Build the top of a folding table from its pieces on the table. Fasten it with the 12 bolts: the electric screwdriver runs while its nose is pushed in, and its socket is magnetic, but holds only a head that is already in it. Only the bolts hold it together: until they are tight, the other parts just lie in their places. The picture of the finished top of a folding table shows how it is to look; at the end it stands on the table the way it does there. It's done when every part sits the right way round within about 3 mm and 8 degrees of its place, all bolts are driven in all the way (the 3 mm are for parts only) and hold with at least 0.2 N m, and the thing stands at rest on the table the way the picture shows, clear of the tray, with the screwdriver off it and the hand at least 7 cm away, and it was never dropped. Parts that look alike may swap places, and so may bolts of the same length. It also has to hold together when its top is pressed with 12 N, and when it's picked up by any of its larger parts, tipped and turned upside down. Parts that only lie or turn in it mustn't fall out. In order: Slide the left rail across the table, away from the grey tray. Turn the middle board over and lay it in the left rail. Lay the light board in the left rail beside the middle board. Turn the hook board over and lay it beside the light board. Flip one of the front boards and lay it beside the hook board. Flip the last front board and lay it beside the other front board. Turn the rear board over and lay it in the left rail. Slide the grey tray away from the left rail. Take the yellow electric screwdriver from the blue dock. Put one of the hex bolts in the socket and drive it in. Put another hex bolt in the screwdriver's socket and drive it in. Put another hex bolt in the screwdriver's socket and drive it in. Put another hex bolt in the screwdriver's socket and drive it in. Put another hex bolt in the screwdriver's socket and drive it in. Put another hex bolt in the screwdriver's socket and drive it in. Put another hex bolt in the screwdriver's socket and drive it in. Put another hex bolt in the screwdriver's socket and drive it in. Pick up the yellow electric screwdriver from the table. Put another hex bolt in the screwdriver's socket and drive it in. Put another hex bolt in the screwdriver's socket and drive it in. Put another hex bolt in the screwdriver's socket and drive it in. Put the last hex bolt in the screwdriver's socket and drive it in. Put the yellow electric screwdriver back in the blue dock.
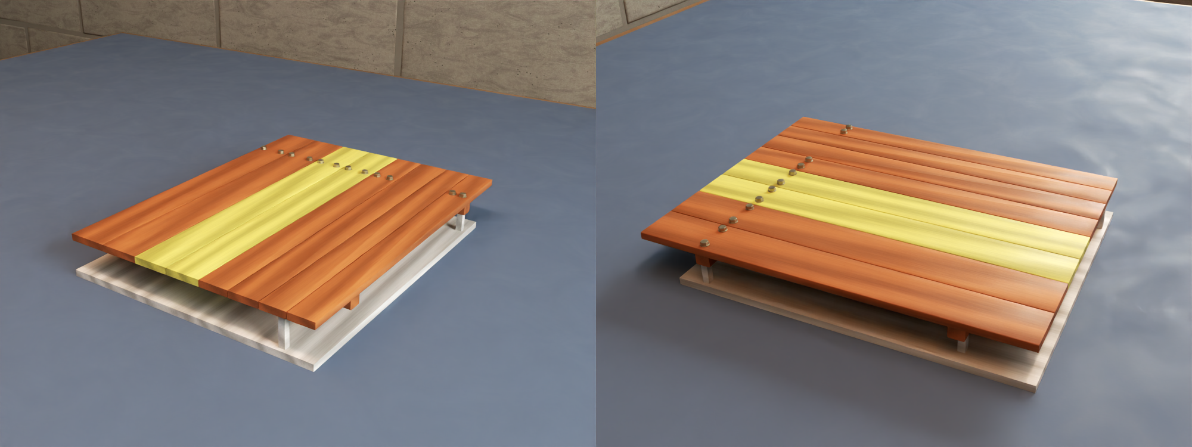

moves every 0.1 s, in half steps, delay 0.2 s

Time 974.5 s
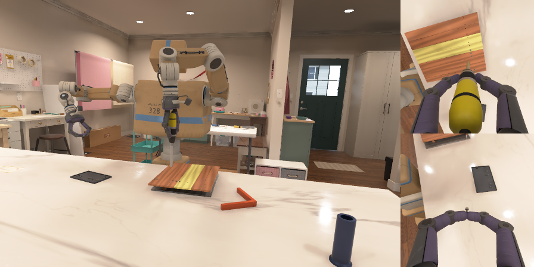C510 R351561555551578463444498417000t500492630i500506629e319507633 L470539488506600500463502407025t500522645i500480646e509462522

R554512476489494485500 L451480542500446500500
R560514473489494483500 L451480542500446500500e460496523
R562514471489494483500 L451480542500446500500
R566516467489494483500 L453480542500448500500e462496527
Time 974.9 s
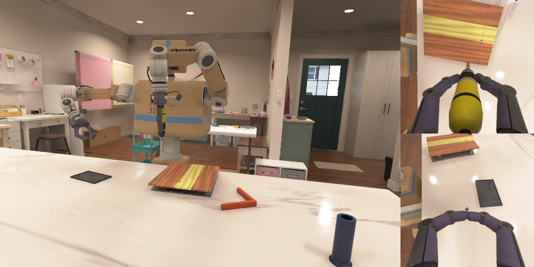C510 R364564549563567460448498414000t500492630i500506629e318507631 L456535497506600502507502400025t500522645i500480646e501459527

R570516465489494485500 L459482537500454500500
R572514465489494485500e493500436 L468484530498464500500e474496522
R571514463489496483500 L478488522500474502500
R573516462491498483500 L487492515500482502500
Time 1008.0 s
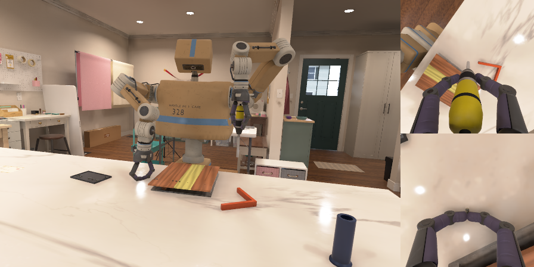C510 R438598505494600507569499573000t500492628i500507628e411495533 L536530498504600504552501414025t500521645i500480646e583453524

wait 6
R500500504t500502500i500496499
R500496504i500497499
R500490502t500501500
R498486502t500502500i500496499
R498484504
R498488504
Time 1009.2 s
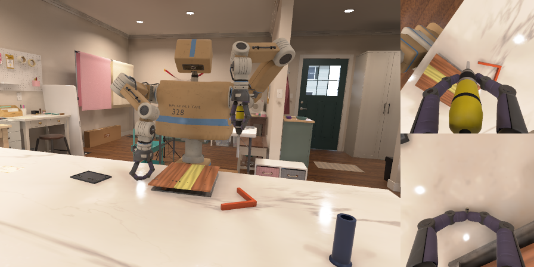C510 R438597505494600508569499573000t500492628i500507629e411494533 L536531498504600504552501414025t500521645i500480646e584453524

R498492502t500503499i500496498
hold
hold
hold
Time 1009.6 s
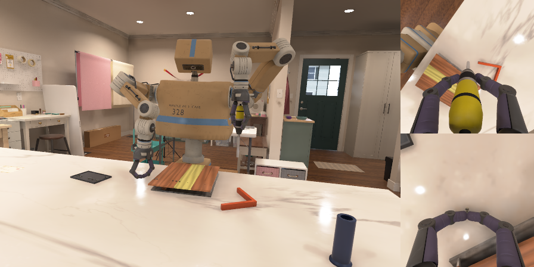C510 R438595505494600507569499573000t500493629i500506630e410493533 L536530498504600504552501414025t500521645i500480646e584453524

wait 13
R498494504500504500500 L496496502
R494486504500514500500 L492496503
R488474505500528500500 L484496503e482488499
R482462507500546498500 L476496504
R475452510500566498500 L468496502e470488496
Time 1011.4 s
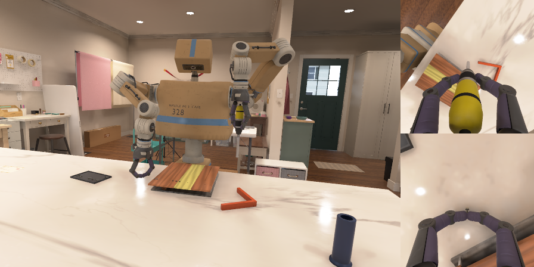C510 R437594505494600508572499569000t500493629i500506630e410492533 L535531498504600504552501414025t500521645i500480646e583453524

R461446515500584500500 L460496501
R447446518500596500500 L456496501
R435452521500602500500 L452496502
R428460525502604500500e421484544 L452496502
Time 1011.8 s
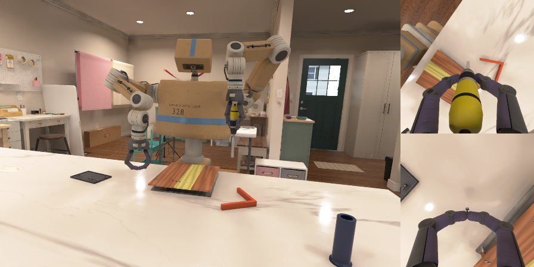C510 R431584507499600509595499530000t500493629i500506630e400489536 L529531498505600504552501414025t500521645i500480646e577450523

R424468528502602500500e426480552 L454496501
R420472530502600500500 L456496501
R418472530502602500500 L454496501
R420472528500600500500e437488565 L454496501
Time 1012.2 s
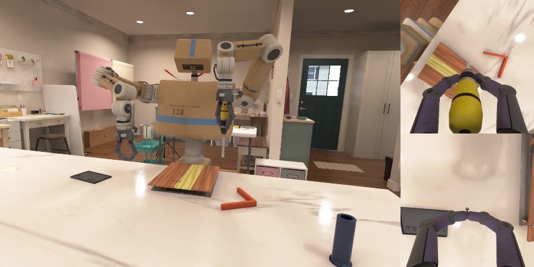C510 R415576513505600507590498456000t500493629i500506630e382485546 L519531497505600504552501414025t500521645i500480646e569450521

R420472530500600500500i500495497 L454496501
R424470536502596496500e444496576 L456496501
R429470543501590490500 L456498501
R435468549499580486500 L454496501
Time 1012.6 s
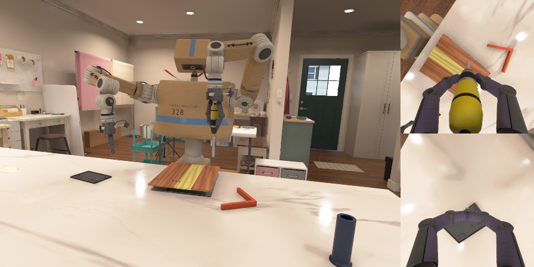C510 R397570520510600501535498407000t500493629i500506630e366484562 L509531497505600504552501414025t500521645i500480646e559450520

R444468554499566480500 L456496501
R452468558494556476500 L456498501
R466474557492544477500 L456498501
R476478552490534477500 L458496501
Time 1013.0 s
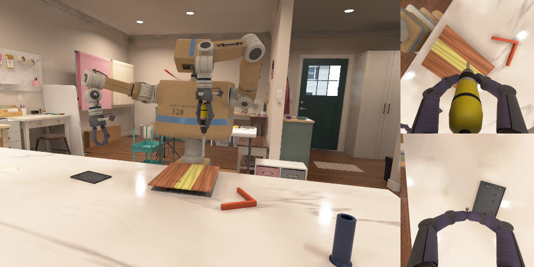C510 R383564531519598492476497403000t500493629i500506630e353487584 L499531497505600504552501414025t500521645i500480646e550451519

R483482543490524477500 L460496499
R493486535488518479500 L458498499
R502490526489514481500 L458498499
R509494519489508483500 L460496499
